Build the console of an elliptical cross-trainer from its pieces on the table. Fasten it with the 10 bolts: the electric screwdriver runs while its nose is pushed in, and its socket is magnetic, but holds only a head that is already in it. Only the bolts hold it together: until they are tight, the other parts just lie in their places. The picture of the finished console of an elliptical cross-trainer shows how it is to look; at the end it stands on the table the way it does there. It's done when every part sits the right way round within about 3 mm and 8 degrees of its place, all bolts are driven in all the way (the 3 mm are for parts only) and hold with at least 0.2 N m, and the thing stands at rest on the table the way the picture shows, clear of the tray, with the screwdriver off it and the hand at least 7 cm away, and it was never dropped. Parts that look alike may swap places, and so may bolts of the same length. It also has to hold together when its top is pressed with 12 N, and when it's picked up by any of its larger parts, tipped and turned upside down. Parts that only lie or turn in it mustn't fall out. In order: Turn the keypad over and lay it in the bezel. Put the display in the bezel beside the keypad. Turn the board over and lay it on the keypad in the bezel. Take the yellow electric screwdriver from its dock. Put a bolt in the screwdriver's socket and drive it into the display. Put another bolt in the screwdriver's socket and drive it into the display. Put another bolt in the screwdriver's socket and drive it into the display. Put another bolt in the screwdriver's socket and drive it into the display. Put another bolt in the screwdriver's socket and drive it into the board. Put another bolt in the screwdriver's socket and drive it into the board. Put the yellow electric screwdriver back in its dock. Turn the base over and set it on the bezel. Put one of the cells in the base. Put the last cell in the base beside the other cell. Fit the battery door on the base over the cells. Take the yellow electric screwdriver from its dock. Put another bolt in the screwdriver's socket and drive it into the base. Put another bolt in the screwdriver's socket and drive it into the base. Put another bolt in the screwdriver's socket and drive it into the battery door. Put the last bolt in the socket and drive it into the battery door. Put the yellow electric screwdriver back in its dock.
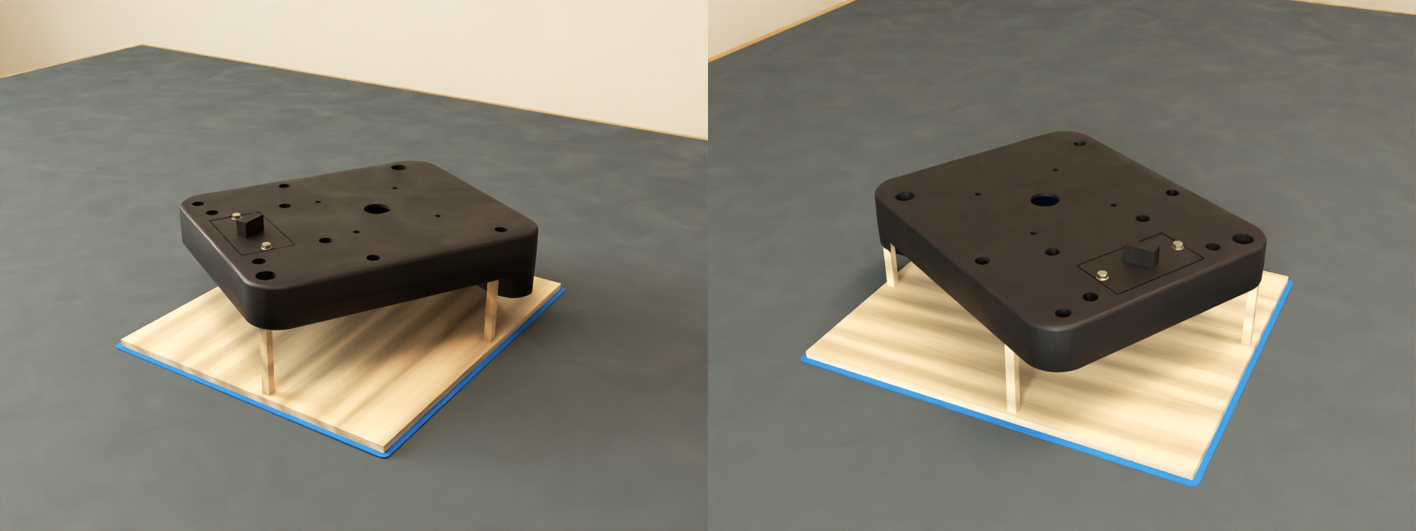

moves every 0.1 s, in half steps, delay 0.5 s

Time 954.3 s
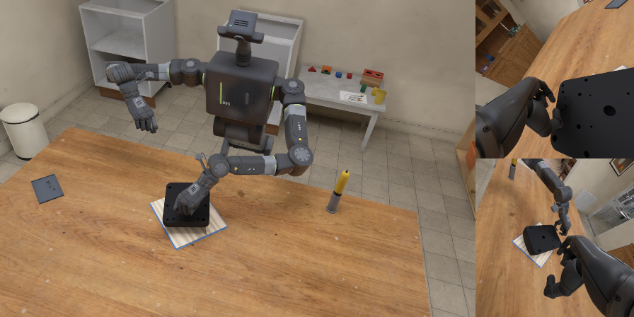C540 R423707534500600500569500428031t516516607i516578608m506544574r490540566l478539560e377689615 L468749473494600494583509556006t518468606i518439608m507456570r490459561l478460555e571710505

L600454529501514498500
L601452531503514497500
L601448531503514497500
L601448531503512497500
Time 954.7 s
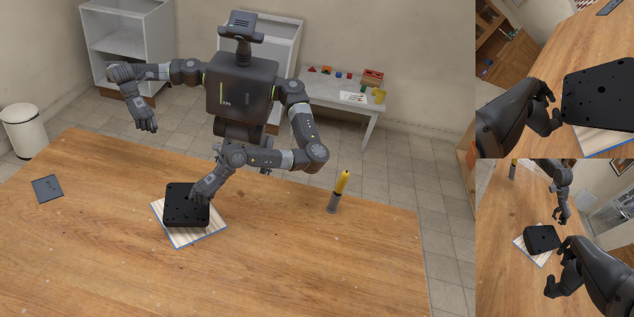C540 R423707534500600500569500428031t516516607i516578608m506544574r490540566l478539560e377689615 L485739477495600495586507550005t518468606i518439608m506457574r490461565l479461559e588705506

L598450529501512498500
L600450529501512498500
L600452529503512497500
L602452528503514497500
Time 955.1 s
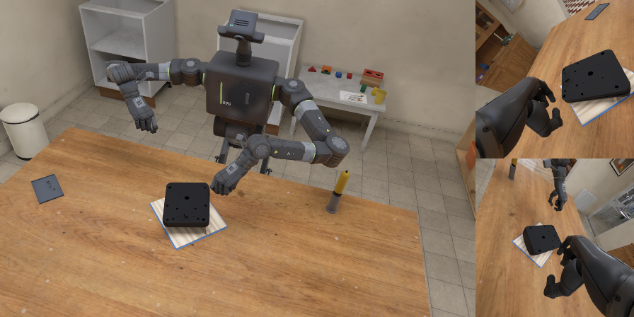C540 R423707534500600500569500428031t516516607i516578608m506544574r490540566l478539560e377689615 L504731483496600496590505542005t518468606i518439608m506456574r490460566l479460560e605699512

L600452527503514497500
L593454525503512497500
L582458522503510497500
L570464519501508498500
